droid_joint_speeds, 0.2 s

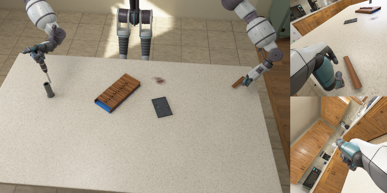R joints 88 74 -115 115 -36 -65 -146, 698 -428 354, 92 40 0, 40 -92 0, 0, tips 71 123 96, 33 57 70, 7 45 70. L joints 35 69 -45 40 132 -72 -88, 461 791 45, -14 -18 -97, -77 63 -1, 17, tips 24 -32 133, 26 -84 135, 9 -55 93. Torso joints 559. Base. Camera 1721 210 1376, -63 -4 -77, -8 100 1

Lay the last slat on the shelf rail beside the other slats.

[0.00, 0.00, 0.00, 0.00, 0.00, 0.00, 0.00, 1.00, 0.000, 0.000, 0.000, 0.000, 0.000, 0.000, 0.000, 0.000, 0.000, -0.11, 0.01, 0.02, 0.07, 0.04, 0.05, -0.05, 0.86, 0.000, 0.000, 0.000, 0.000, 0.000, 0.000, 0.000, 0.000, 0.000, 0.000, 0.000, 0.000, 0.00]
